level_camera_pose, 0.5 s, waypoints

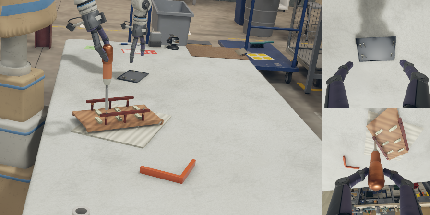R -130 471 1640, 43 90 -3, 13 -3 99, 29, tips 0 -24 145, 0 22 146. L -46 641 2262, 0 100 0, 32 0 95, 114, tips 0 66 146, 0 -65 147. Base. Camera 739, 3 36 93, 100 -9 0
R468618660543590497513497599029t500500500i500500500 L488660816500600500532500595114t500500500i500500500 B500500500

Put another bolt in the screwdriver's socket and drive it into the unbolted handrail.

R468613660543590497513497599014t500524490i500466484
